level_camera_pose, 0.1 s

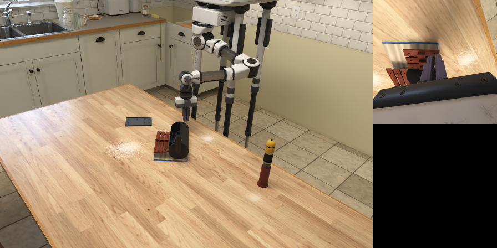R 28 808 1463, 4 99 -13, 97 0 25, 6. Base. Camera 891, 2 50 87, 100 -4 0
R507702616504599487597500525006 B500500500

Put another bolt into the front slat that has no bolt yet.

R507703616504599487597500525004
